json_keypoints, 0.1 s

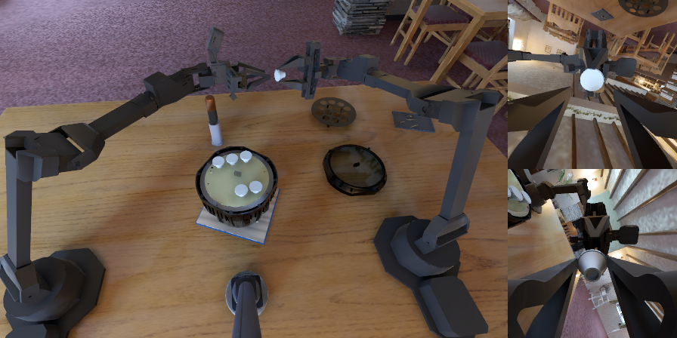R 487 -140 294, -17 98 6, 30 -1 95, 31. L 481 -92 305, 17 -98 -6, 94 18 -29, 46. Head -6 54. Camera -87 -8 659, 59 -6 -81, -10 -99 0
{"right": {"points": [508.0, -258.2, 286.9, 479.6, -140.0, 270.0, 494.9, -140.4, 318.6]}, "left": {"points": [459.9, 26.0, 312.6, 511.4, -85.9, 295.3, 449.8, -97.9, 314.7]}, "head": [-0.104, 0.942]}

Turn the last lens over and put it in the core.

{"right": {"points": [508.7, -256.8, 286.8, 480.7, -138.5, 272.0, 495.6, -139.3, 319.0]}, "left": {"points": [459.9, 26.1, 312.6, 511.4, -85.9, 295.3, 449.7, -97.9, 314.7]}}
